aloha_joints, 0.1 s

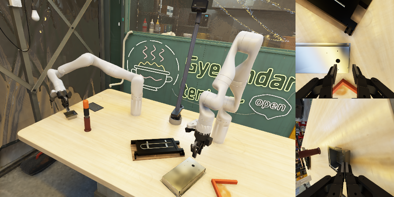R joints -70 72 1 45 -28 98 55, 366 -771 809, 25 64 -73, -26 -68 -69, 1. L joints 6 25 -13 121 9 36 88, 397 231 866, 0 0 -100, -92 39 0, 38. Camera 1173 251 1484, -83 -36 -42, -43 90 8
[0.101, 0.428, -0.233, 2.104, 0.159, 0.625, 1.529, 0.45, -1.219, 1.254, 0.026, 0.792, -0.490, 1.708, 0.952, 0.01]

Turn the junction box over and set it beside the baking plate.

[0.101, 0.428, -0.233, 2.104, 0.159, 0.625, 1.529, 0.45, -1.215, 1.253, 0.027, 0.801, -0.488, 1.699, 0.954, 0.00]
